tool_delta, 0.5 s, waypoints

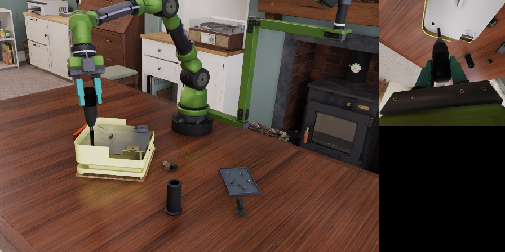R -264 358 973, 15 94 -32, 90 1 44, 37. Camera 1362, 2 40 92, 100 -5 0

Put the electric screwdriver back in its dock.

R493500480500500500490
